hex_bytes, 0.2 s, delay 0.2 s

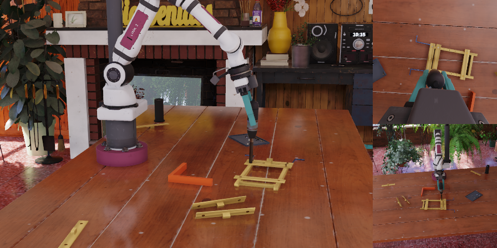R 202 361 1583, 28 96 -4, -24 3 -97, 33. Camera 514, 0 23 97, 100 1 0

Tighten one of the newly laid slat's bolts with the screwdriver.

86785281E89871B82DFEB
